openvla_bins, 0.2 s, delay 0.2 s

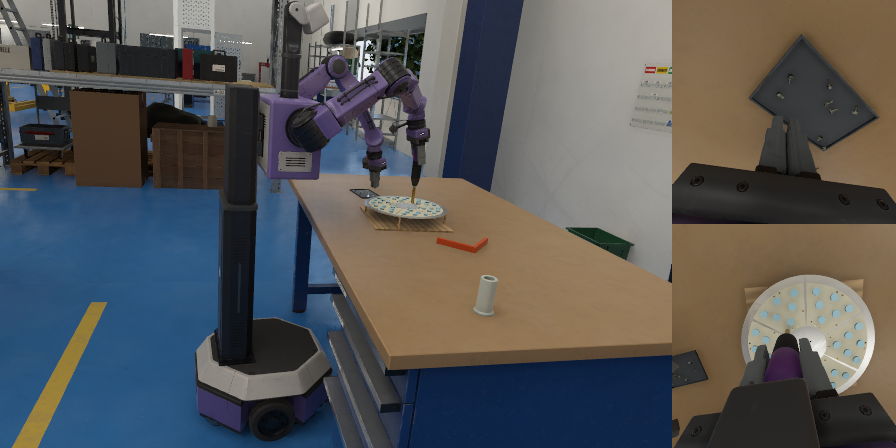R 313 -239 1888, 14 93 35, 25 31 -92, 36. L 171 -175 2212, 5 90 43, -77 -24 59, 6. Base. Camera 523, 8 -95 -29

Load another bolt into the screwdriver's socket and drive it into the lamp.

128 129 128 128 128 128 0 126 132 128 124 82 115 22 128 128 128
